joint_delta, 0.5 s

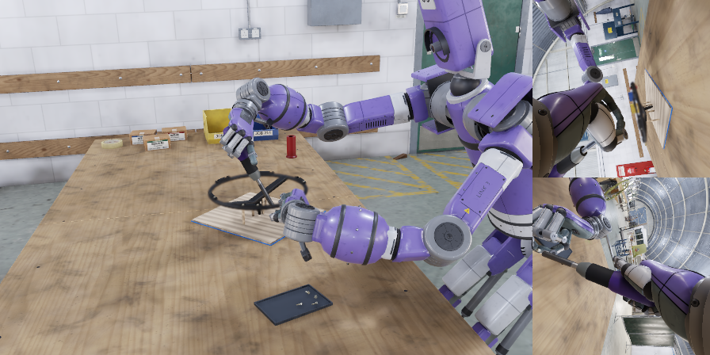R joints 106 15 -42 61 83 -63 -80, 717 10 284, 65 25 -72, -16 97 19, 0, tips 65 95 79, 21 39 85, 5 31 72, -11 25 54. L joints 75 24 -31 72 116 -75 -142, 594 20 145, 54 -76 -35, 75 63 -21, 0, tips 18 -40 107, 19 -52 108, 7 -45 63, -10 -43 56. Torso joints 360. Base. Camera 775 1213 646, -13 -94 -32, -99 15 -4

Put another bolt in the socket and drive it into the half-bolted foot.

R502500500499501497503500t499500501i500499493m500502492r500504497 L516493502489500496506500t502488494i503513490m500500501r500500500 B500500500
